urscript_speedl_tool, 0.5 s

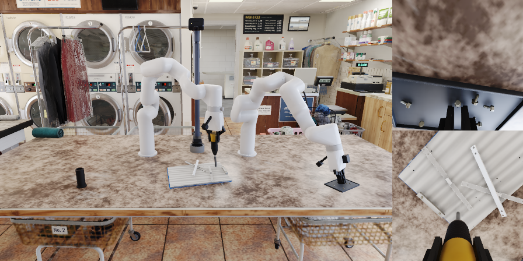R 97 427 1376, 0 100 0, -82 0 57, 35. L 730 595 1218, 23 94 -25, 74 -1 67, 8. Camera 627, 0 27 96, 100 0 0

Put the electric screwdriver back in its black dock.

speedl(in_tool([0.000, 0.000, 0.000, 0.00, 0.00, 0.00]), a=5) # right
rq_move(255) # right
speedl(in_tool([0.000, 0.000, 0.000, 0.00, 0.00, 0.00]), a=5) # left
rq_move(229) # left
